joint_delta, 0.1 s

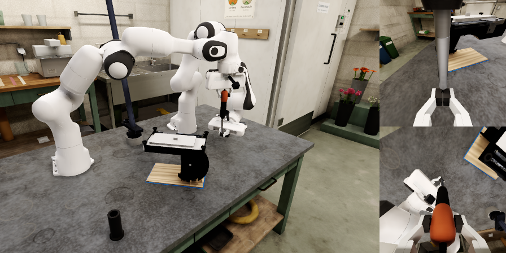R joints 44 41 27 60 -19 83 -93, 440 278 347, 2 -1 -100, -34 -94 0, 34. L joints -12 14 -5 155 91 78 11, 436 290 130, 34 -91 -22, -94 -34 -1, 2. Camera 1133 -550 649, -69 60 -41, 65 76 2

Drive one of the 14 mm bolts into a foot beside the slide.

R496496501507502497499466 L500499500500500500500498
